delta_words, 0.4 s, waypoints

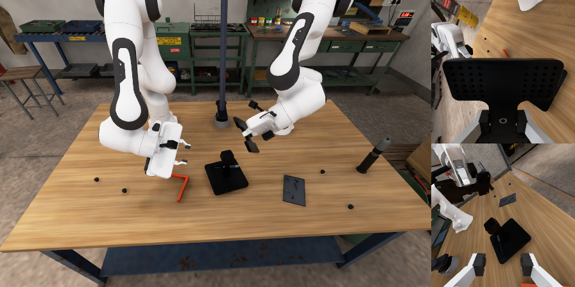R -104 524 492, 92 40 5, -17 50 -85, 45. L 132 483 559, -78 63 -3, 51 65 57, 33. Camera 770, 1 69 72, 100 -1 0

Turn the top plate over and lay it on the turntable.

R left 89 down 40 near 2 tipnear 9 ccw 6 tipleft 19 close 6 L left 12 down 48 away 31 tipnear 4 cw 8 tipright 30 close 33
